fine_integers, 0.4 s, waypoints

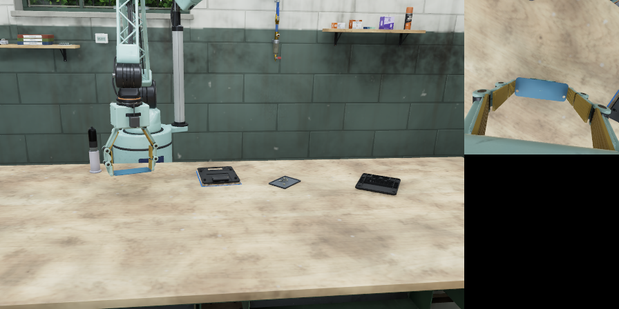R 534 -204 86, -1 -3 -100, -2 100 -3, 138. Base. Camera 1949 -577 580, -83 47 -29, 49 87 2
53433,-20389,8577,323,-31304,395,13818,0,0,0

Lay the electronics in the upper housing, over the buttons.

54872,-3901,8325,-1827,-31353,-92,13327,13,-13,3
